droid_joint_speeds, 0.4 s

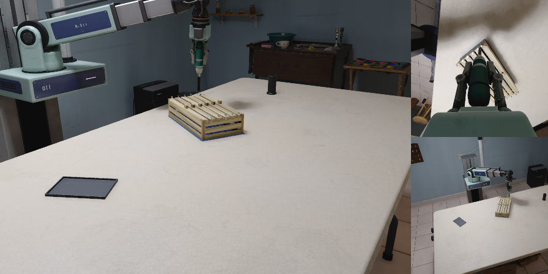R joints -32 102 80 80 6 -104 99, 540 343 212, -9 6 -99, 90 42 -6, 30. Torso joints 580. Base. Camera 1405 -873 449, -53 77 -35, 82 57 -1

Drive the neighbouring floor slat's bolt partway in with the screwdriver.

[-0.16, 0.01, -0.010, -0.010, -0.28, 0.02, 0.08, 1.00, 0.000, 0.000, 0.000, 0.000]
